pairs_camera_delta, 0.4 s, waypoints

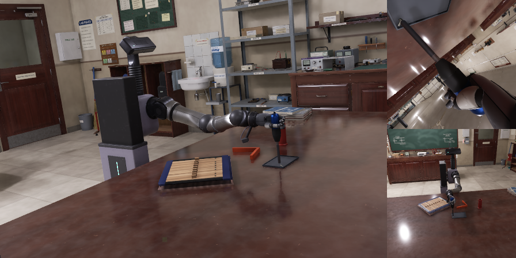R 340 -8 1586, 38 23 -89, 92 -16 35, 0, tips 12 50 97, 17 40 99, 4 30 99, -9 38 95. Base. Camera 526, -11 -97 -20

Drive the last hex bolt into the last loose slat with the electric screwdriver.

position x=+2 y=-4 z=+5 rotation rx=+0.2 ry=-0.1 rz=+0.0 thumb thumb_x=+8 thumb_y=+11 thumb_z=-5 index index_x=-1 index_y=-2 index_z=+0 middle middle_x=+0 middle_y=-2 middle_z=-1 ring ring_x=+0 ring_y=+0 ring_z=+0 | base forward=+0 left=+0 turn_left=+0.0
